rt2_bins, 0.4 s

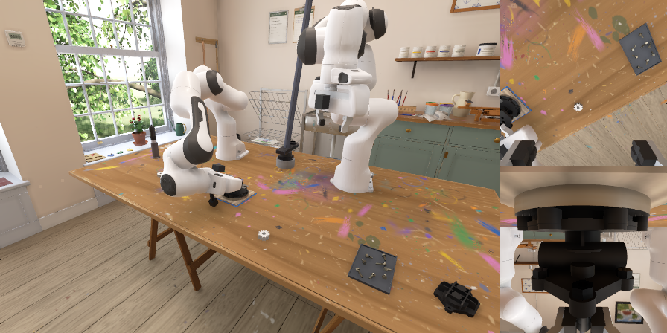R 465 -28 857, -96 3 -26, -3 -100 0, 11. L 450 346 1111, 0 0 -100, 57 82 0, 80. Camera 1137 532 1252, -77 -52 -37, -56 83 0

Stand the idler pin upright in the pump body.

0 128 128 125 128 128 128 255 128 128 128 128 128 128 0
